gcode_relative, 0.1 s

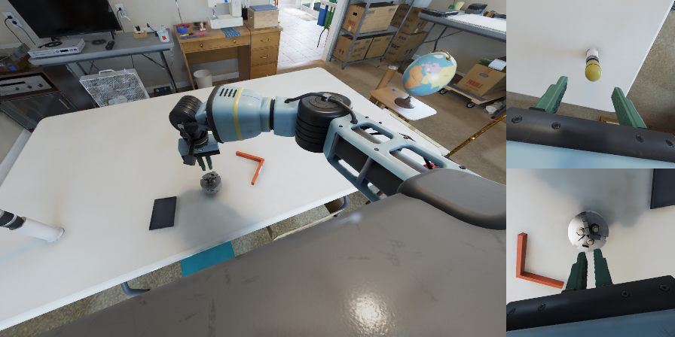R 558 3 115, 0 0 -100, 12 99 0, 12. L 546 534 279, 0 0 -100, -100 -4 0, 70. Base. Head -20 53. Camera 168 -26 577, 56 -21 -80, -34 -94 0

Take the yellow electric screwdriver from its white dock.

T2 G91 G1 X-1.6 Y-0.7 Z-12.4
